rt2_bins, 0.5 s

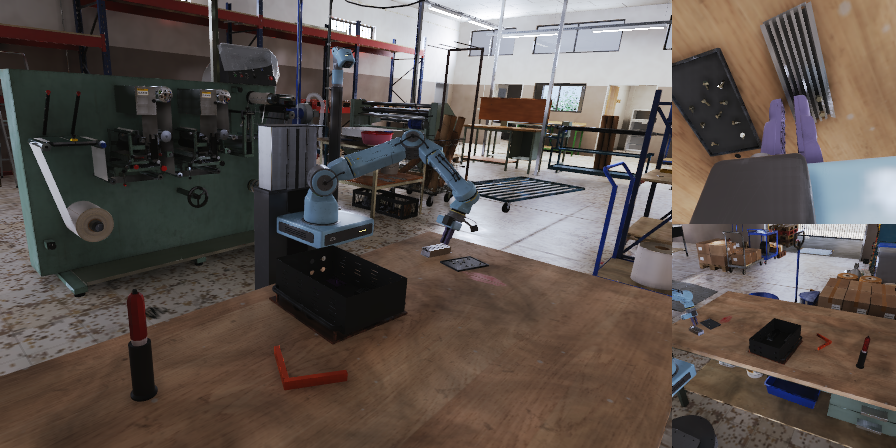R 549 200 56, -13 -33 -94, -93 36 0, 10. Base. Camera 1346 -1223 559, -67 69 -28, 71 71 4

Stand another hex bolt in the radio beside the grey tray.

0 181 102 124 162 114 70 219 128 128 128
